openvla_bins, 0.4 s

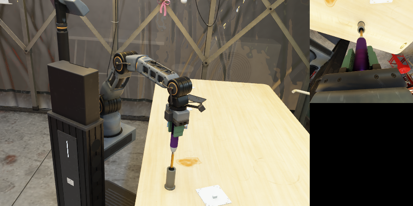R 82 111 1153, -5 91 41, 44 39 -81, 32. Base. Camera 1613, 5 -91 -41

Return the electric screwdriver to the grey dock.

125 162 143 128 128 128 0 128 128 128
